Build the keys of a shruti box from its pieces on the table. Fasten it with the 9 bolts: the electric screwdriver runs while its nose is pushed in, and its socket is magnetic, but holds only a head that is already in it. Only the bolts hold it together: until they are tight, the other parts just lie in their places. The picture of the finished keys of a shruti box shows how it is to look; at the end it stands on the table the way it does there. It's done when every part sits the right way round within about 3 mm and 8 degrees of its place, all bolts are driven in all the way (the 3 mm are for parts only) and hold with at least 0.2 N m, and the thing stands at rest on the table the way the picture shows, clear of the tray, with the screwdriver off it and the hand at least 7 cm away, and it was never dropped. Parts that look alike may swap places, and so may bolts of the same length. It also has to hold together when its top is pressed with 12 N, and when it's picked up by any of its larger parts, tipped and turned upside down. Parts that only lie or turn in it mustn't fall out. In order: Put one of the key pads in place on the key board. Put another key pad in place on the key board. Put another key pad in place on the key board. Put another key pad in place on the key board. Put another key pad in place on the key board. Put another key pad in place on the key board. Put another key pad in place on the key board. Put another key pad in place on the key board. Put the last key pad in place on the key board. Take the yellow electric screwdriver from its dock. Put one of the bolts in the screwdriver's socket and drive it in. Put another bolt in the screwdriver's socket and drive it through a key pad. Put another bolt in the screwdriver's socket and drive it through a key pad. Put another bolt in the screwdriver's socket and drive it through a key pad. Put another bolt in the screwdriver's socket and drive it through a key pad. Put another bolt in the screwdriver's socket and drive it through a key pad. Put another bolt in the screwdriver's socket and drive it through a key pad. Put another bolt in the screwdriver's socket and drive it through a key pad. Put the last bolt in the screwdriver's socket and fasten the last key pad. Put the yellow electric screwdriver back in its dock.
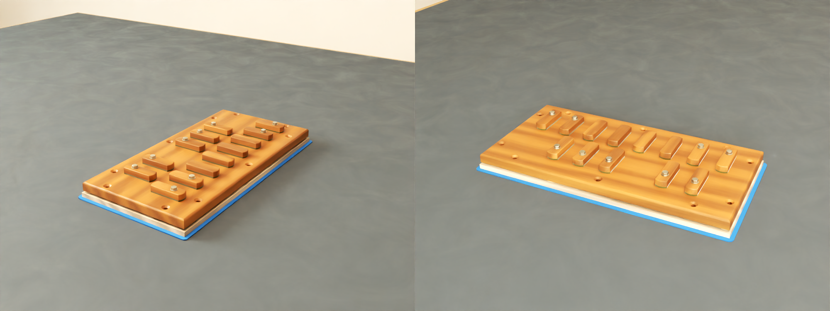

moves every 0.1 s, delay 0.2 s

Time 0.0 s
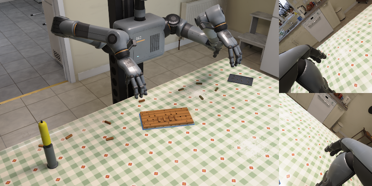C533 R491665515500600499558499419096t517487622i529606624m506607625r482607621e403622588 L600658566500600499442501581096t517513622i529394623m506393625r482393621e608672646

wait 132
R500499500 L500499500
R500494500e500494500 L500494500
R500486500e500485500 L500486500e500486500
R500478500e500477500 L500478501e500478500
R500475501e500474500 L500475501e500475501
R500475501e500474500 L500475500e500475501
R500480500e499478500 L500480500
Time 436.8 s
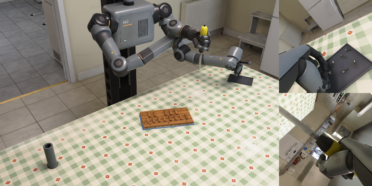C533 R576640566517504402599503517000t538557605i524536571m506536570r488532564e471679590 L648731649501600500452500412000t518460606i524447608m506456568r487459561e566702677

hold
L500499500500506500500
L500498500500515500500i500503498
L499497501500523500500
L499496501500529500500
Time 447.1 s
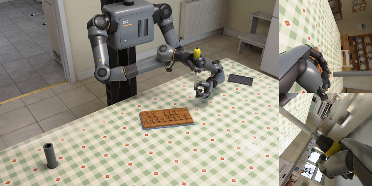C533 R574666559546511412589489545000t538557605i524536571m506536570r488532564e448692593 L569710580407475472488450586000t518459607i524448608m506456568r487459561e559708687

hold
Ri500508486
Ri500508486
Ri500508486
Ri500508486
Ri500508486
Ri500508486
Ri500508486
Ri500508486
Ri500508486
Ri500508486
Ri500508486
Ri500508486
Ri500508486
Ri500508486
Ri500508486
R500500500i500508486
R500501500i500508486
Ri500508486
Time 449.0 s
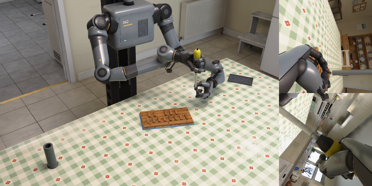C533 R574667559546511412589489545000t538557605i524536571m506536570r488532564e448692593 L569711580407476472488450586000t518459607i524448608m506456568r487459561e559708687

R500501501i500508486m501510488
Ri500508486m501510488
R500500501i500508486m501510487
R500500501i500508486m501510487
R501500502i500508486m501510487
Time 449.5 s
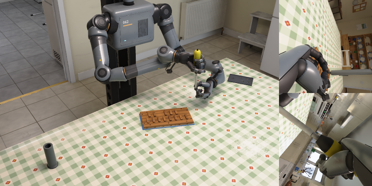C533 R575668559546511412589489545000t538557605i524536571m506536570r488532564e448693593 L569711580407476472488450586000t518459607i524448608m506456568r487459561e559708687

Ri500508486m501510487
Ri500508486m501510487
R501499501i500508486m501510487r499512490
R502499502499500502500i500508486m501510487r499512490
R504499503498500504500i500508486m501510487r499512490
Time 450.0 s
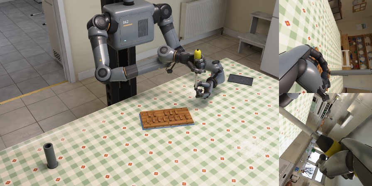C533 R575668559546511412589489545000t538557605i524536571m506536570r488532564e449693594 L569711580407475472488450586000t518459607i524448608m506456568r487459561e559708687

R507498504497500506500i500508486m501510487r499512490
R510498505496500507500i500508486m501510487r499512490
R510499506496500508500i500508486m501510487r499512490
R510499506496500508500i500508486m501510487r499511490
R510499506495500508500i500508486m501510487
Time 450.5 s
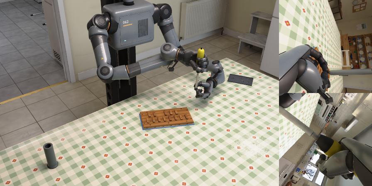C533 R579668562545511411589501545000t538557605i524536571m506536570r488532564e453688590 L569711580407475472488450586000t518459607i524448608m506456568r487459561e559708687

R510500507495500508500i500508486m501510487
R510500508496499508500i500508486m501510487
R509500507497499507500i500508486m501510487
R505499504498500504500i500508486m501510487
Ri500508486m501510487
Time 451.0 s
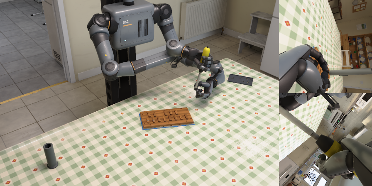C533 R585668565544509411588518545000t538557605i524536571m506536570r488532564e460682587 L569711580407475472488450586000t518459607i524448608m506456568r487459561e559708687

Ri500508486m501510487 L499499500
Ri500508486m501510487
Ri500508486m501510487
Ri500508486m501510487
R502500501500500502500i500508486m501510487
R503500503499500503500i500508486m501510487
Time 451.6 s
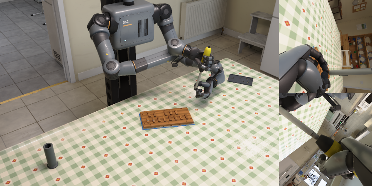C533 R585668565544509410587519544000t538557605i524536571m506536570r488532564e460681587 L569710579407475472488450586000t518459607i524448608m506456568r487459561e559708687

R502500502i500508486m501510487
Ri500508486m501510487
Ri500508486m501510487
R499498500i500508486m501510487
Ri500508486m501510487
R500498501i500508486m501510487
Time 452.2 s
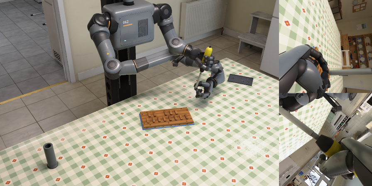C533 R586668566543509410587522544000t538557605i524536571m506536570r488532564e462680586 L569710579407475472488450586000t518459607i524448608m506456568r487459561e559708687

R500498501i500508486m501510487
Ri500508486m501510487r499511490
Ri500508486m501510487r499511490
Ri500508486m501510487r499511490
Ri500508486m501510487r499511490
Ri500508486m501510487r499511490
Ri500508486m501510487r499511490
Ri500508486m501510487r499511490
Ri500508486m501510487r499511490
Ri500508486m501510487r499511490
Ri500508486m501510487r499511490
Ri500508486m501510487r499511490
Ri500508486m501510487r499511490
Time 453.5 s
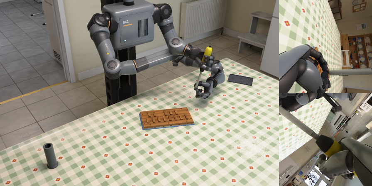C533 R586668566543509410587522544000t538557605i524536571m506536570r488532564e462680586 L569710579407476472488450586000t518459607i524448608m506456568r487459561e559708687

Ri500508486m501510487r499511490
Ri500508486m501510487r499511490
Ri500508486m501510487r499511490 Lt500499500i500502499
Ri500508486m501510487r499511490 Lt500499500i500501500
R500500500i500508486m501510487r499511490 Lt500501500i500499500
Ri500508486m501510487r499511490 Lt500502500i500498500
Ri500508486m501510487r499511490 L500500501t500503500i500497500
Ri500508486m501510487r499511490 Lt500504500i500496500
Ri500508486m501510487r499511490 Lt500504500i501495500m500500502r500500502
Ri500508486m501510487r499511490 Lt499504500m500500504r500501504
